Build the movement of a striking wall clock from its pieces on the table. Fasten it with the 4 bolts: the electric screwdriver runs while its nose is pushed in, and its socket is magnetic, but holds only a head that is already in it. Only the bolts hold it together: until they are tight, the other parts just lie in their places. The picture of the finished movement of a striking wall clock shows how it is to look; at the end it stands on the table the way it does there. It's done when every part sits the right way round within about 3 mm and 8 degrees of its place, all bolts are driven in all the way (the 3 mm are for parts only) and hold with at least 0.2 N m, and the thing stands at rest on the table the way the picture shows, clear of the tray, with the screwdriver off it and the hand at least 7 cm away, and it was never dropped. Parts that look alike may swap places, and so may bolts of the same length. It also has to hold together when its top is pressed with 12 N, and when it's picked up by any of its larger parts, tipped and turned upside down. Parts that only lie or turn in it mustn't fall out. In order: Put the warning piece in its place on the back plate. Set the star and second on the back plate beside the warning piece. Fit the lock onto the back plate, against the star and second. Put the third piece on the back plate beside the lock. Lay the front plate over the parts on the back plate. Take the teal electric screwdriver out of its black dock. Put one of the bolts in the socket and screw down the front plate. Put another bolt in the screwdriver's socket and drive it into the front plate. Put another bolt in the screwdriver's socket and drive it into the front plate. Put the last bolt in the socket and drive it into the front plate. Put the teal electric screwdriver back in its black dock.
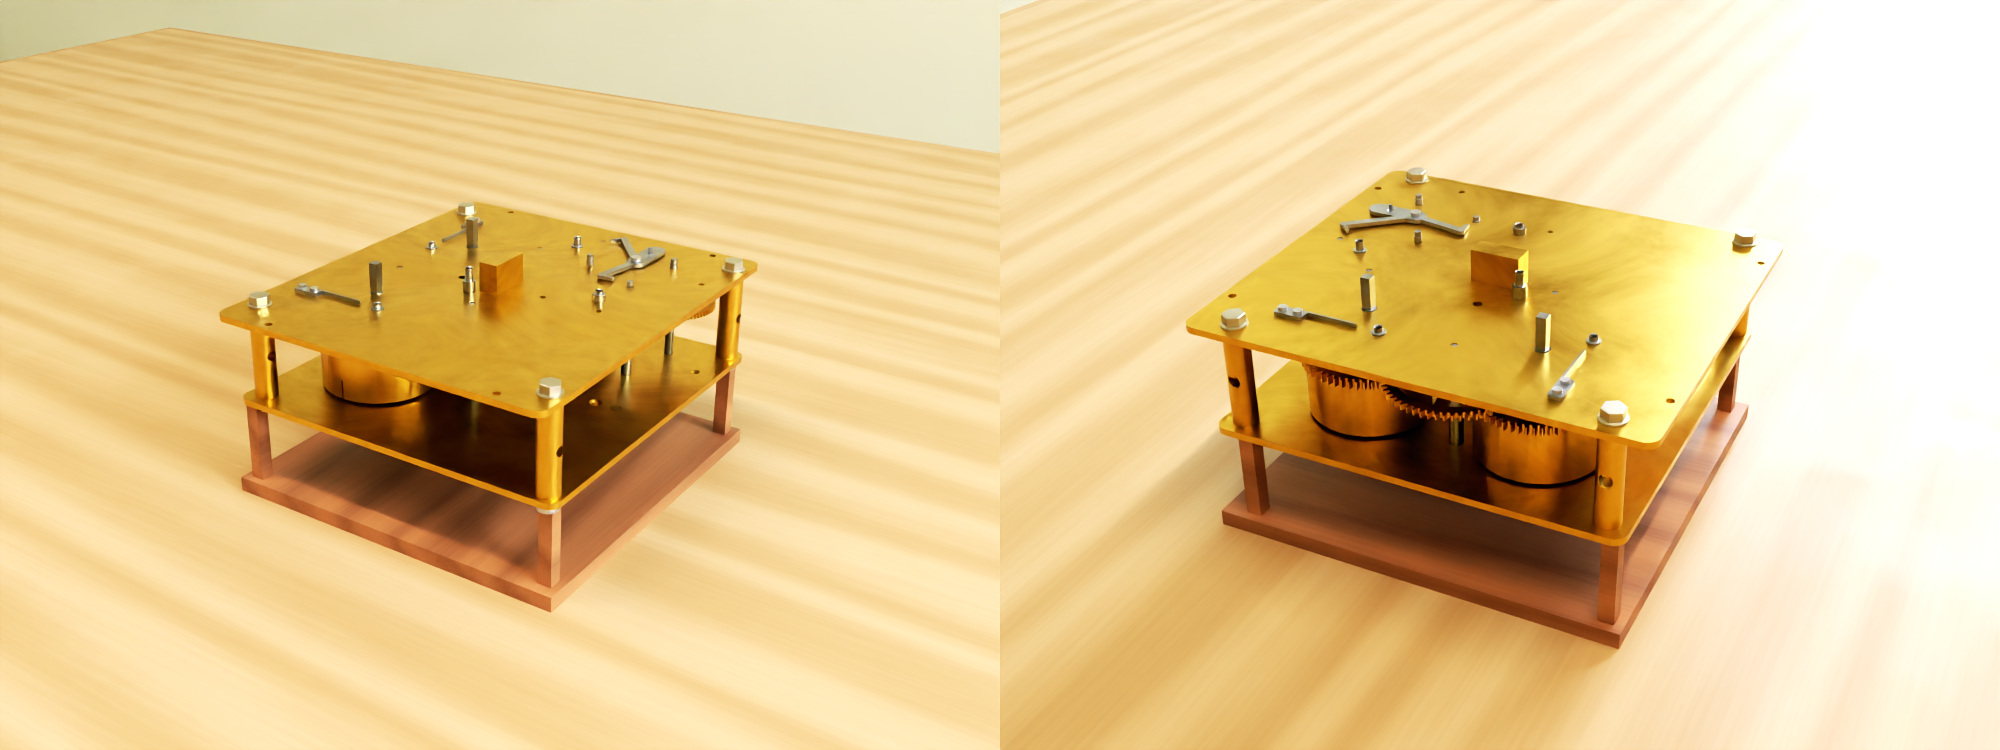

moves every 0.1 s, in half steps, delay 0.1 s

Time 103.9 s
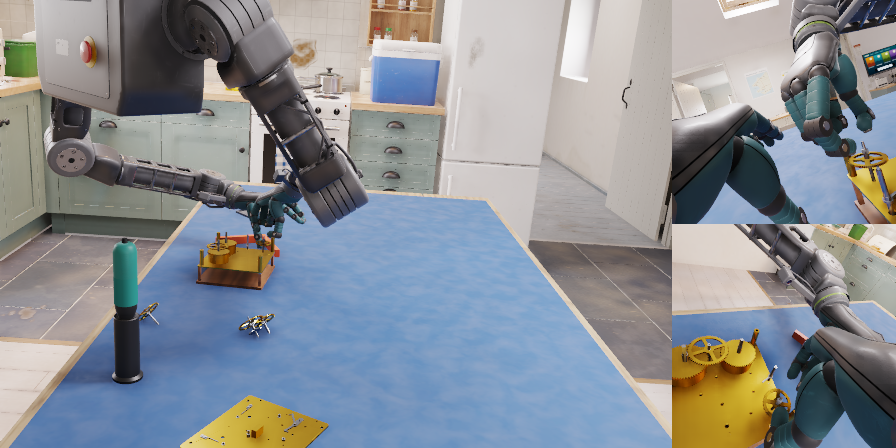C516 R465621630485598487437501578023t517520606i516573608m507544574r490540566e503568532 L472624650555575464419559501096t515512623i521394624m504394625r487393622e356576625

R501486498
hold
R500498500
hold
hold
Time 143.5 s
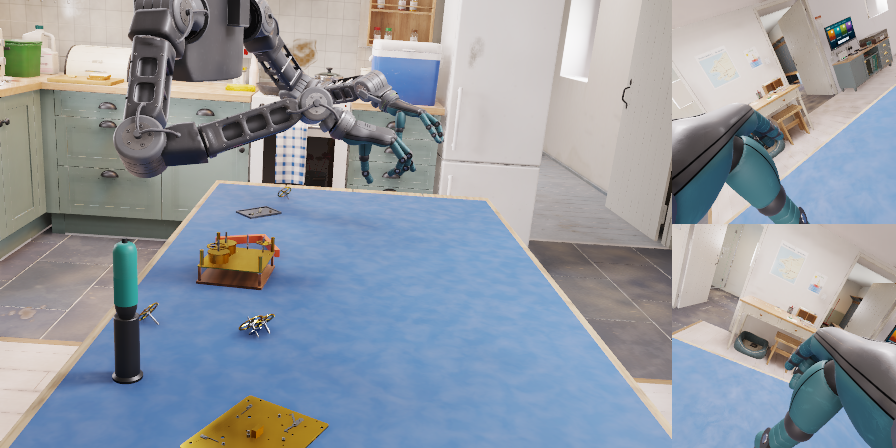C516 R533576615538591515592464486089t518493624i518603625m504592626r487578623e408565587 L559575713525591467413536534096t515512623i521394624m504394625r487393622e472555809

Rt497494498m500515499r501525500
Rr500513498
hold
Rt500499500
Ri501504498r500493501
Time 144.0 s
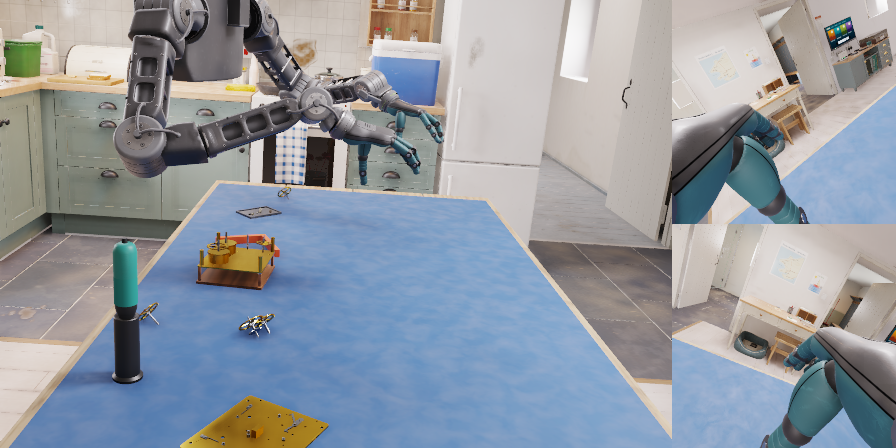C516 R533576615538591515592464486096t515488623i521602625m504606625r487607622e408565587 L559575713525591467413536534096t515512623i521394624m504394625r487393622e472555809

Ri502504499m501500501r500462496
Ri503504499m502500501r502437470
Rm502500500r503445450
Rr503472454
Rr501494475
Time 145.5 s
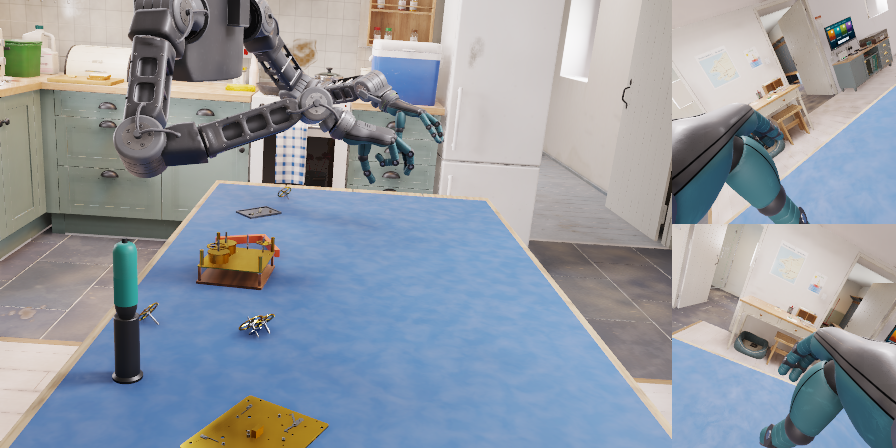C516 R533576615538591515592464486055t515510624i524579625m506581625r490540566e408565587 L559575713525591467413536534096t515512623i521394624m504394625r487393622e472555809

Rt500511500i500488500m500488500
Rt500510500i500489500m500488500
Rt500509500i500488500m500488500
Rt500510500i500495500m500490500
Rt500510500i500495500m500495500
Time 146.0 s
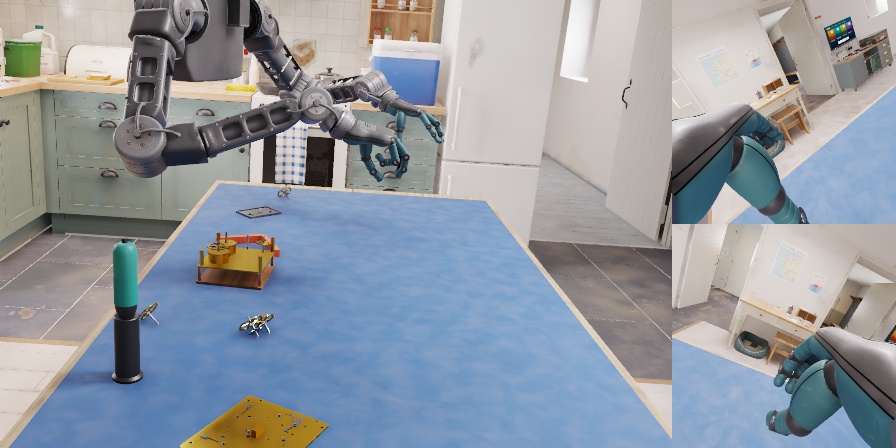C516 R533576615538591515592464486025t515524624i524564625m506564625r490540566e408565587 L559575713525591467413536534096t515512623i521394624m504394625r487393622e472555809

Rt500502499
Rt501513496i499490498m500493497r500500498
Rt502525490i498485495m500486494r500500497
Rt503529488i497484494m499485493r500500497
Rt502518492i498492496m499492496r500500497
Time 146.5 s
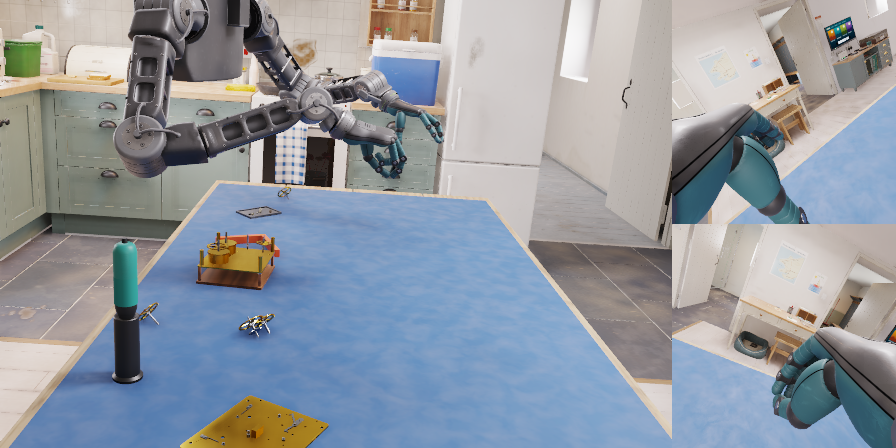C516 R533576615538591515592464486000t516544620i523552623m506552621r490540564e408565587 L559575713525591467413536534096t515512623i521394624m504394625r487393622e472555809

Rt499489505i501507502m500509504r500500502
Rr500500503
hold
hold
hold
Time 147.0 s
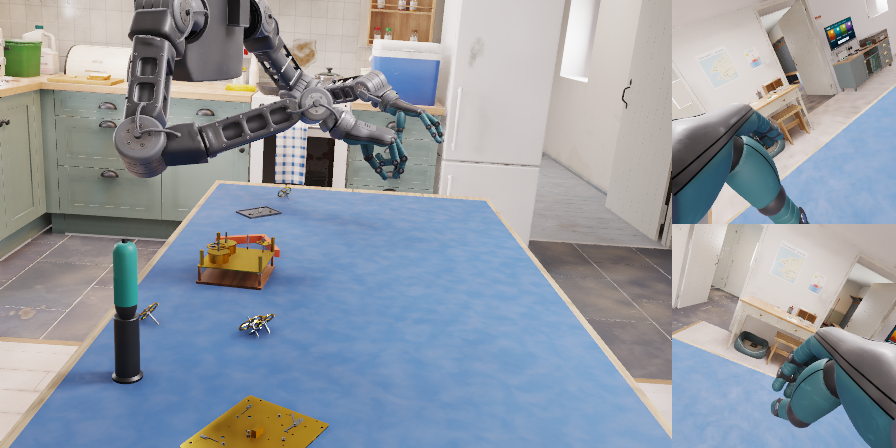C516 R533576615538591515592464486010t515535624i524559625m506559625r490540566e408565587 L559575713525591467413536534096t515512623i521394624m504394625r487393622e472555809

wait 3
R497504495499500502500
R491508487498502506500
R481516471498506514500
R473524457498508520500
R463534441496510526500
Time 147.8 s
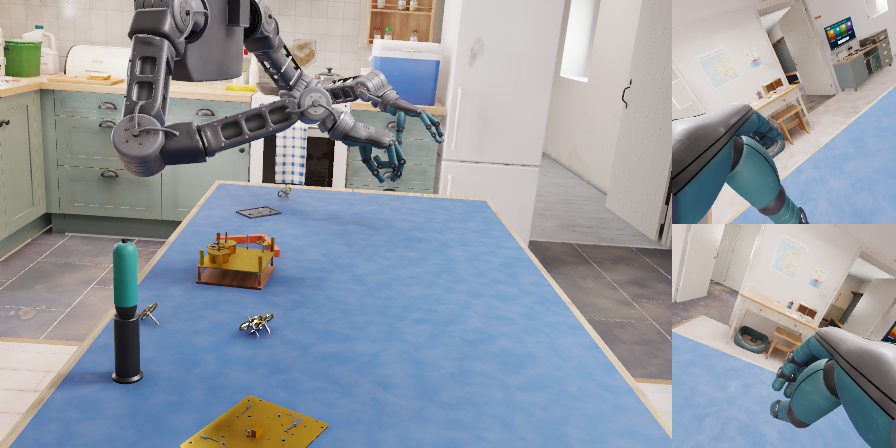C516 R530579611532594513594470484010t515534624i524559625m506560625r490540566e406563584 L559575713525591467413536534096t515512623i521394624m504394625r487393622e472555809

R455542432495512532500
R450544429496512534500
R452544423496512534500
R453544421495512536500
R454546424494514536500
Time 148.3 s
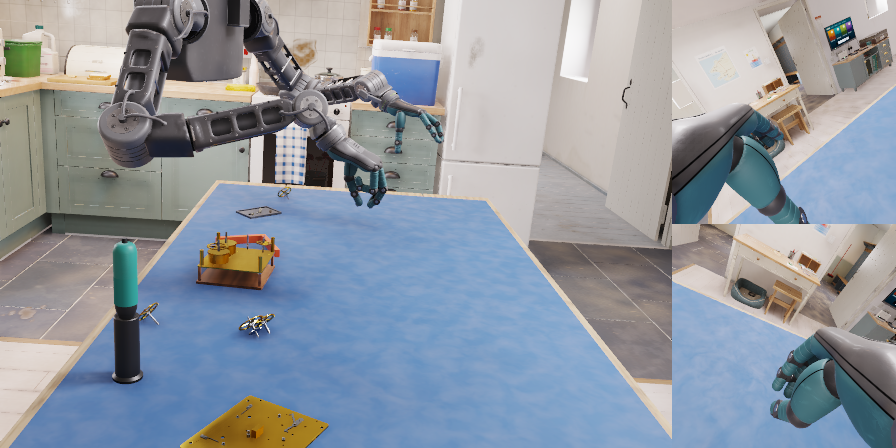C516 R519589594509599508597494476010t515534624i524559625m506560625r490540566e403558579 L559575713525591467413536534096t515512623i521394624m504394625r487393622e472555809

R453546426494514534500
R451548425496512534500
R453550421495512536500
R454550422494512536500
R454550422494512536500
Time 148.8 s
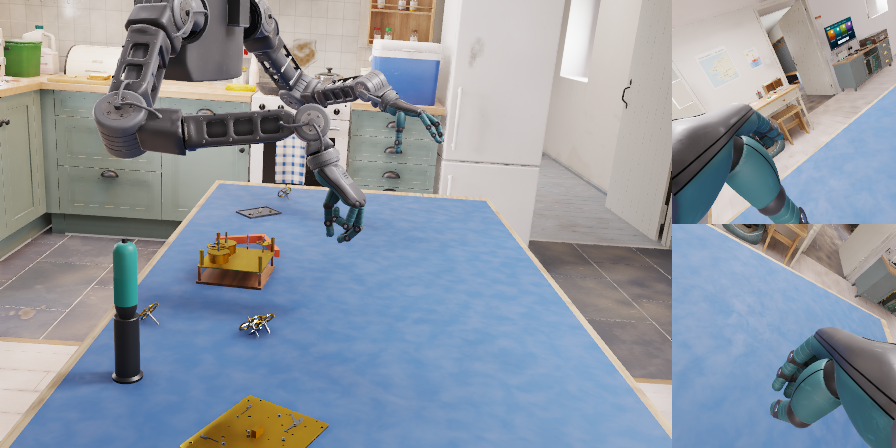C516 R505601573478597505591523465010t515534624i524559625m506560625r490540566e403552574 L559575713525591467413536534096t515512623i521394624m504394625r487393622e472555809

R454548424494514534500
R454546424494514534500
R453548426494512536500
R458544431494510534500
R464540439496510528500
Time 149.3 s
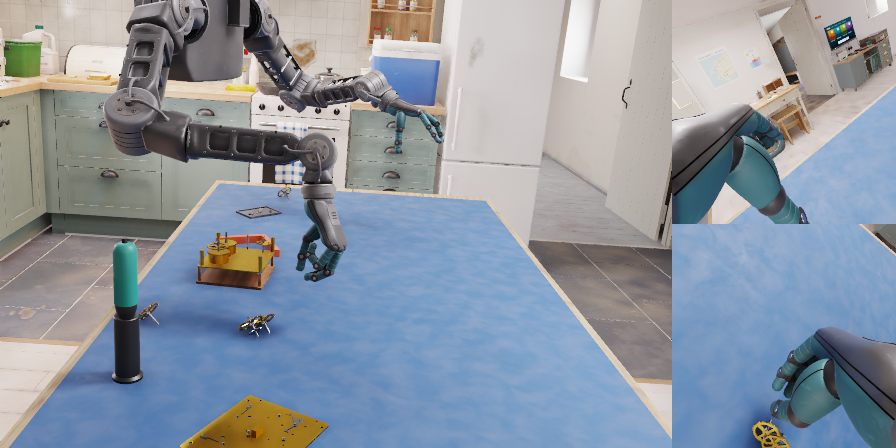C516 R492614553449586505574547453010t515534624i524559625m506560625r490540566e409551573 L559575713525591467413536534096t515512623i521394624m504394625r487393622e472555809

R471530452498508522500
R479520467498506514500
R487510481498502508500
R494504492
hold
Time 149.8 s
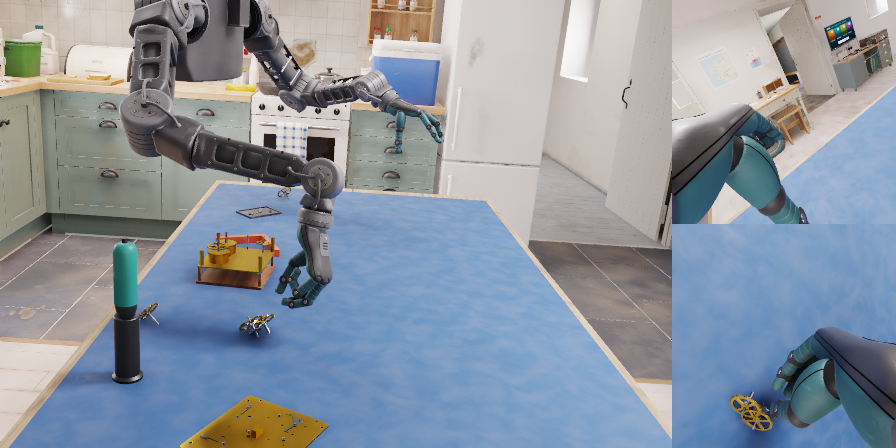C516 R484621542434575507562559447010t515534624i524559625m506560625r490540566e415551573 L559575713525591467413536534096t515512623i521394624m504394625r487393622e472555809

hold
hold
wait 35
R500502500
R498506501
R496510505499502502500
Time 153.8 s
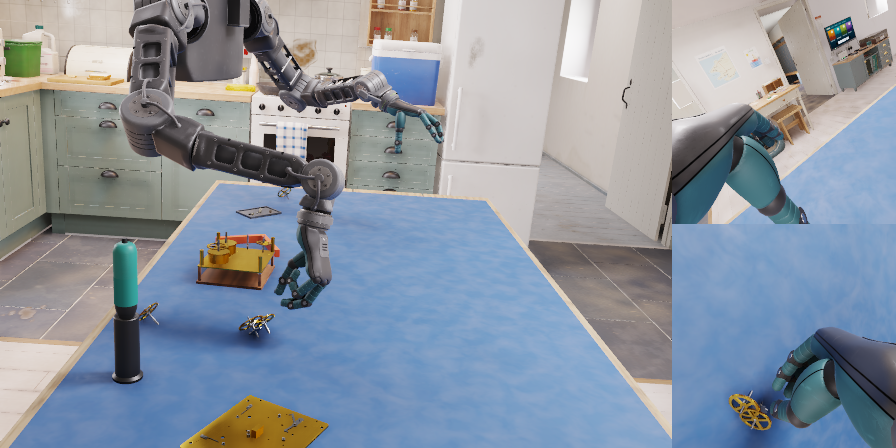C516 R484621542435575507562558447010t515534624i524559625m506560625r490540566e415551573 L559575713525591467413536534096t515512623i521394624m504394625r487393622e472555809

R495518509
R494526513
R491532516499500502500
R491532516
R492528514
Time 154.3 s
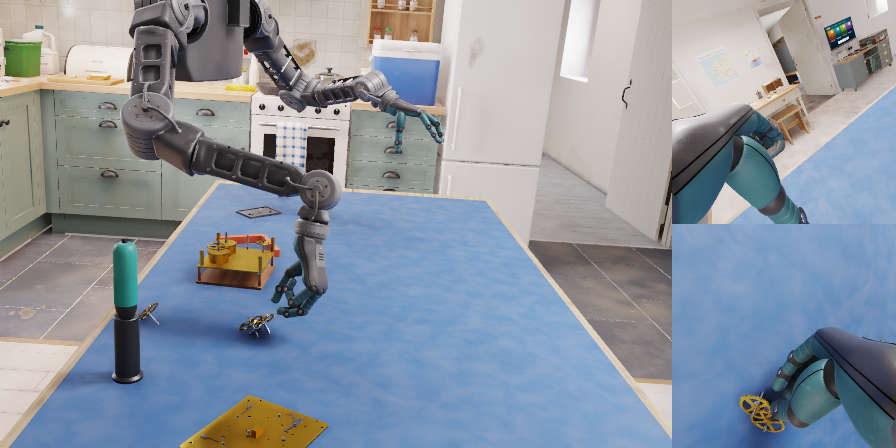C516 R482627545433574507560559447010t515534624i524559625m506560625r490540566e415553575 L559575713525591467413536534096t515512623i521394624m504394625r487393622e472555809

R489522509
R488516505
R489512501
R490510499
R492508500
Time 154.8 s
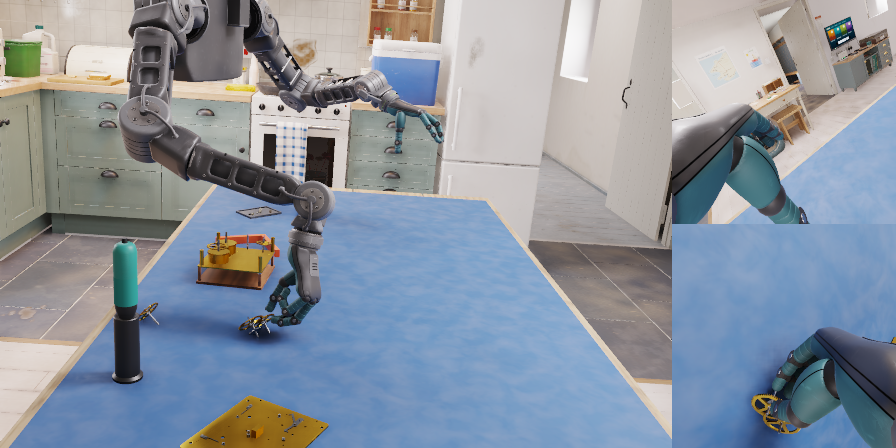C516 R479632546433574507560559447010t515534624i524559625m506560625r490540566e413554576 L559575713525591467413536534096t515512623i521394624m504394625r487393622e472555809

R494506500
R496504501
hold
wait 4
Rt500505500i500496500m500496500
hold
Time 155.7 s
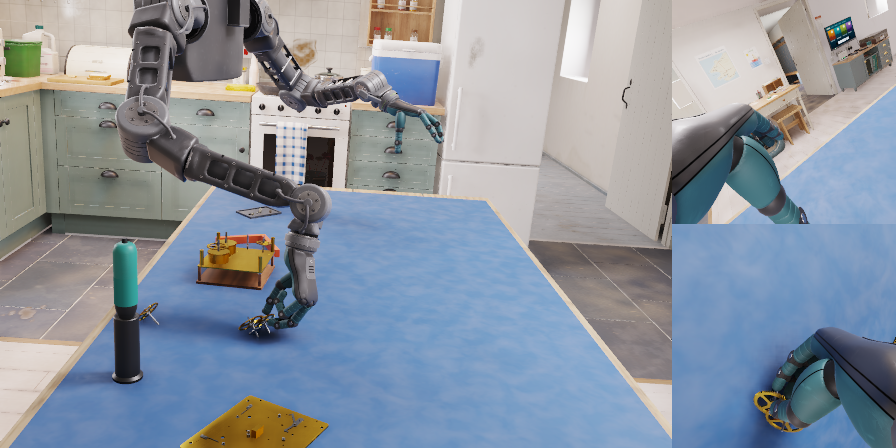C516 R478633546433574507560559447010t515534624i524559625m506560625r490540566e412555576 L559575713525591467413536534096t515512623i521394624m504394625r487393622e472555809

Rt500505500i500496500m500495500
Rt500504500i500496500m500495500
Rt500499500i500496500m500496500
Rt500499500i500496500m500496500
Rt501505498i500500499m500499499
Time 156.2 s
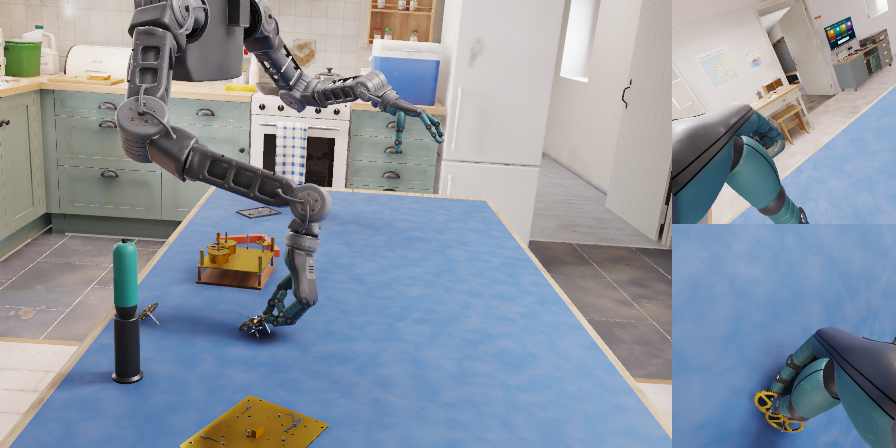C516 R478633546433574507560559447000t515538625i524553625m506553626r490540566e412555576 L559575713525591467413536534096t515512623i521394624m504394625r487393622e472555809

Rt501511497i499499499m500499499r500500498
Rt501515495i499498498m500498497r500500497
Rt501511496i499496498m500496497
Ri499495498m500495497r500500497
Rt501509497r500500497
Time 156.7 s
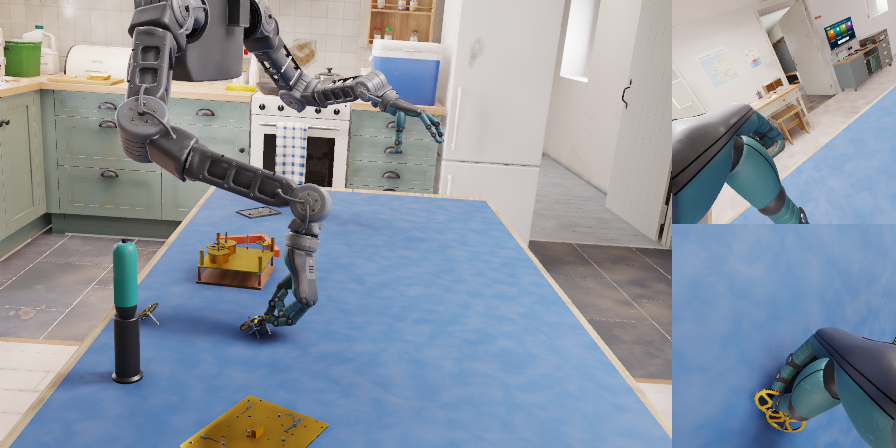C516 R478633546433574507560559447000t515541624i524554625m506554625r490540563e412555576 L559575713525591467413536534096t515512623i521394624m504394625r487393622e472555809

hold
Rr500500497
Rt500504498i499498499m500498499r500500499
Rt500500499i500501500m500501500r500500501
Rt500498500i500503500m500503500r500500502
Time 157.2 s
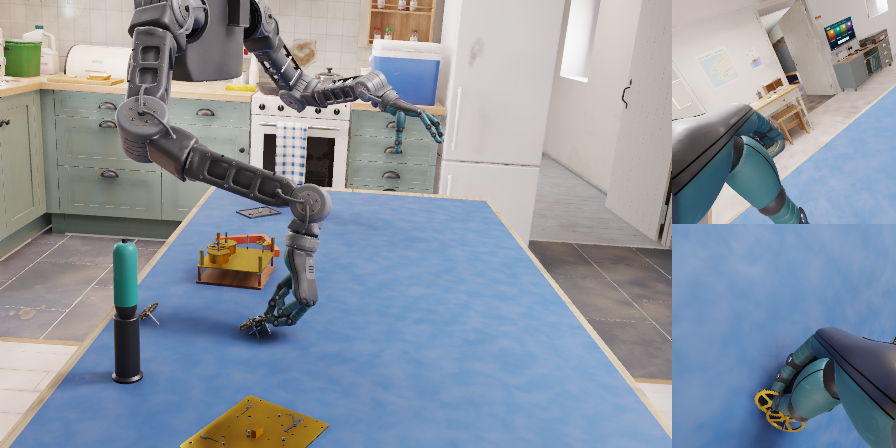C516 R478633546433574507560559447000t515541624i523554625m507554625r490540559e412555576 L559575713525591467413536534096t515512623i521394624m504394625r487393622e472555809

Rt500496500i500505500m500504500
hold
Ri500502500
Rt500498500i500501500m500502500r500500502
Rt500498500r500500503
Rt500498501i500501501r500500504
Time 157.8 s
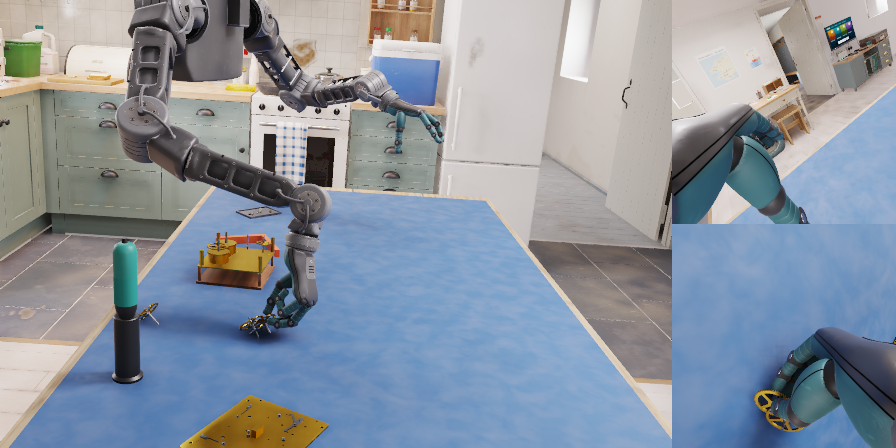C516 R478633546433574507560559447007t515536624i523559625m507558625r490540562e412555576 L559575713525591467413536534096t515512623i521394624m504394625r487393622e472555809

Rm500501501
Rr500500502
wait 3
R500498500
R502498501
R502496501
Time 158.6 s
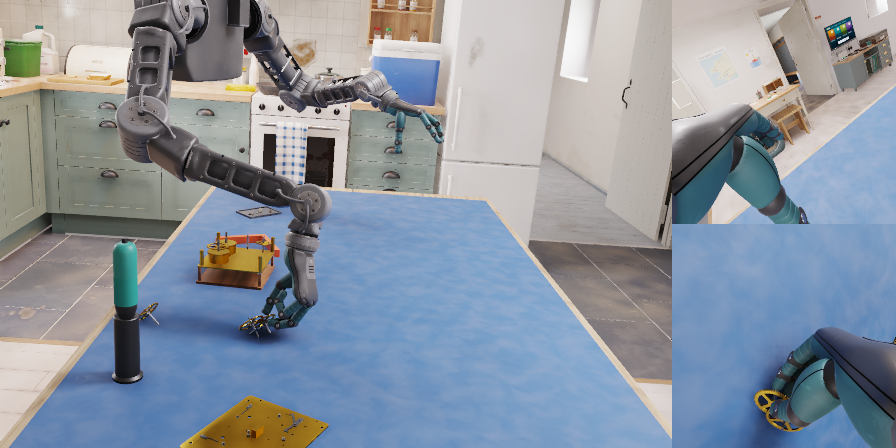C516 R478633546433574507560559447011t515534625i523560626m507560626r490540566e412555576 L559575713525591467413536534096t515512623i521394624m504394625r487393622e472555809

R502496501
hold
hold
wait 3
Rt500506500i500494500m500495500
Rm500494500
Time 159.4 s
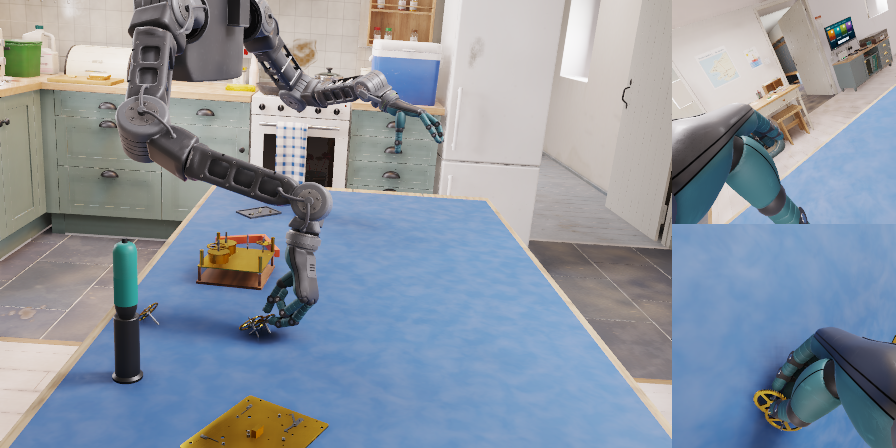C516 R479632547433574507560559447010t515534625i523560626m507560626r490540566e412554576 L559575713525591467413536534096t515512623i521394624m504394625r487393622e472555809

Rt500506500i500493500m500494500
Rt500505499i500495499m500494499
Rt500505498m499498498
Rt501509497i499496498m499497498r500500498
Rt501513495i498495497m499496497r500500497
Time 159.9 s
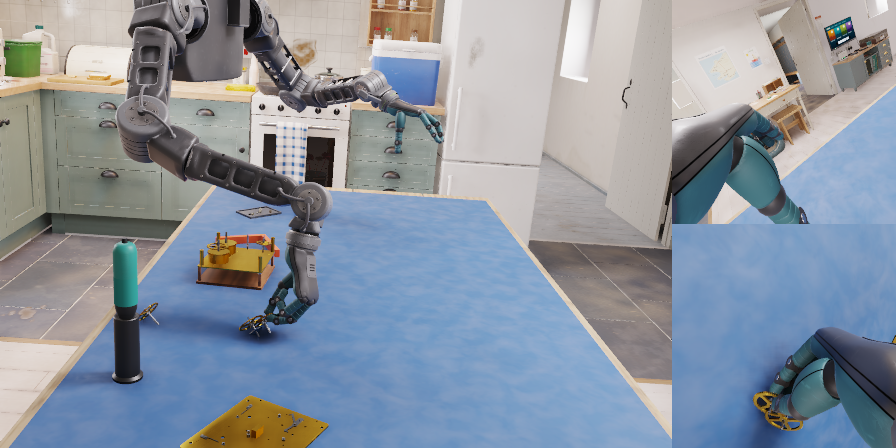C516 R479632547433574507560559447000t515540625i524553626m506554625r490540566e412554576 L559575713525591467413536534096t515512623i521394624m504394625r487393622e472555809

Rt502512496
Ri499494498m500494498r500500497
Rr500500497
hold
Rt501511496r500500497
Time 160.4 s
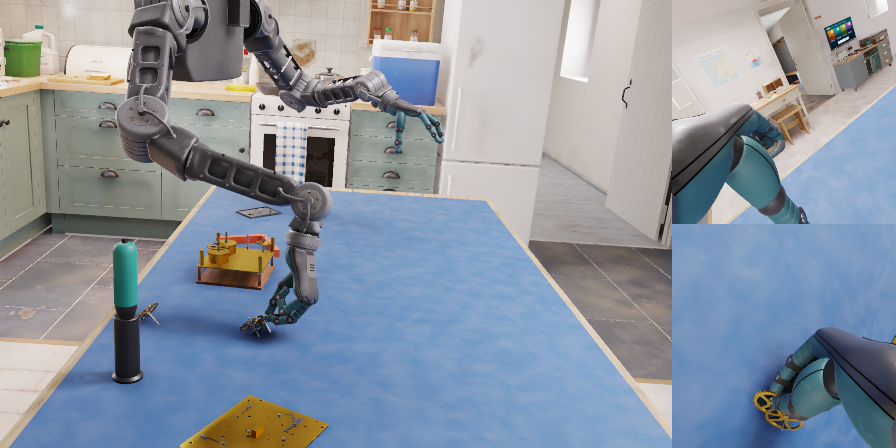C516 R479632547433574507560559447000t515541624i524553626m507553625r490540561e412554576 L559575713525591467413536534096t515512623i521394624m504394625r487393622e472555809

hold
Rr500501497
Rm499495497
R502498499r500501498
R502496499r500501499
R502490499r500501499
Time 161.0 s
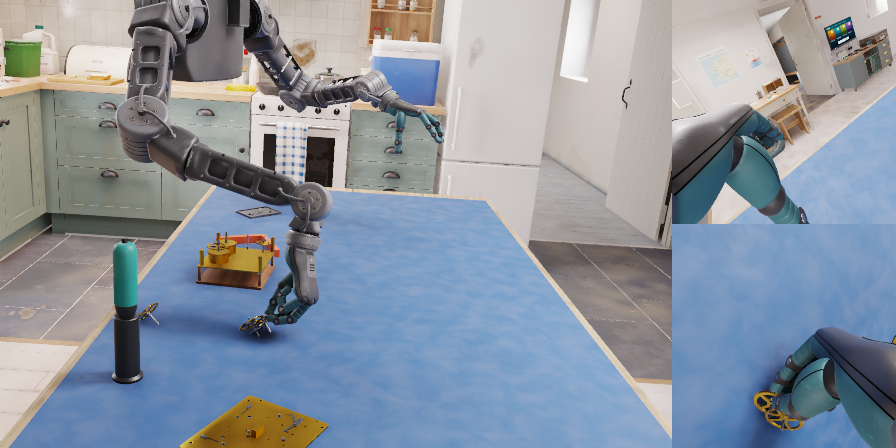C516 R479632546433574507560559447000t515541624i524553626m506553625r490541557e412554576 L559575713525591467413536534096t515512623i521394624m504394625r487393622e472555809

R502484501r500501499
R504470499r500501499
R506454500
R507434498
R505418497
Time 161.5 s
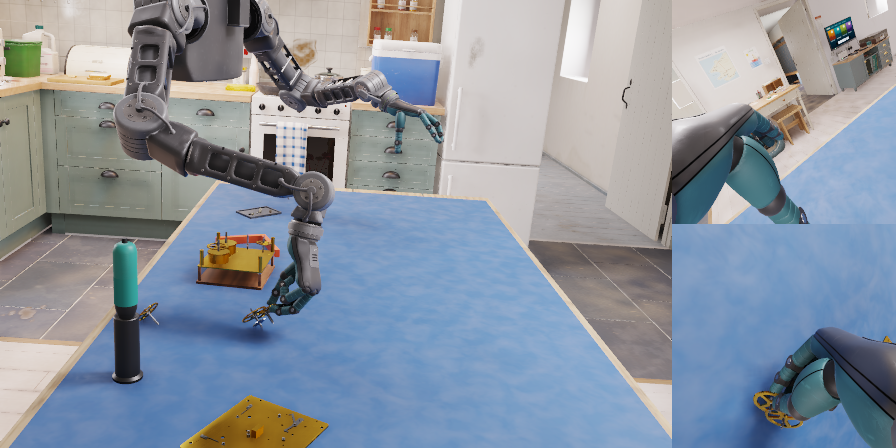C516 R480626546433574507561559447000t515541624i524553626m506554625r490543556e411553574 L559575713525591467413536534096t515512623i521394624m504394625r487393622e472555809

R505406497
R509402498499500502500
R511404499
R508412500
R504430499
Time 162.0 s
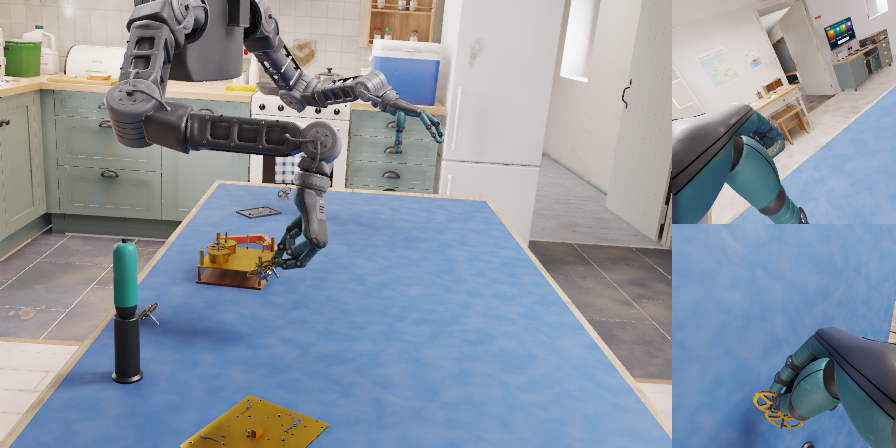C516 R482602546433574506561559446000t515541624i524553626m506554625r490543556e410546569 L559575713525591467413536534096t515512623i521394624m504394625r487393622e472555809

R504452499
R504472499
Ri498494497
hold
R500500500
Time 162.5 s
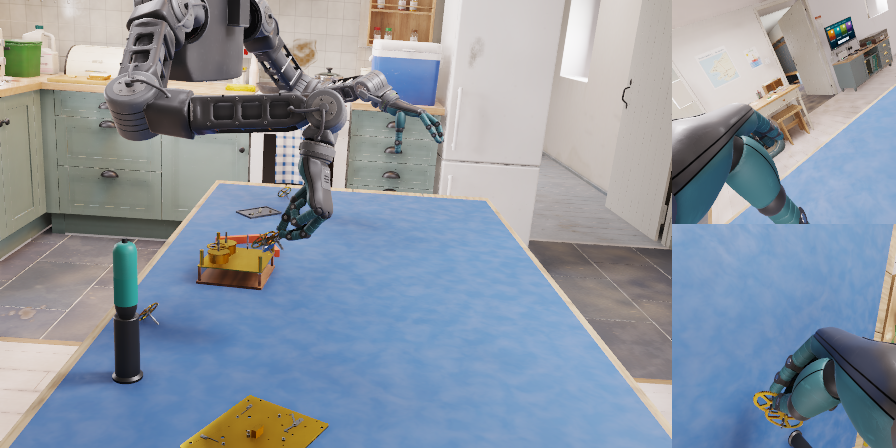C516 R483591546433574506560559446000t515541624i524552625m506554625r490543556e411542567 L559575713525591467413536534096t515512623i521394624m504394625r487393622e472555809

Ri498494498
hold
hold
hold
hold
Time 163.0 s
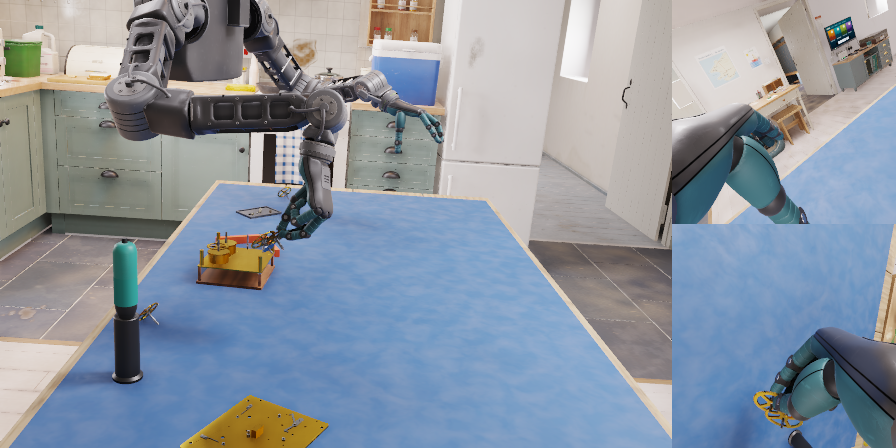C516 R483591546433574506560559446000t515541624i523553625m506554625r490543556e411543567 L559575713525591467413536534096t515512623i521394624m504394625r487393622e472555809

hold
B500501498
B499504492
B498509481
B496514469
B494520458
B493525448
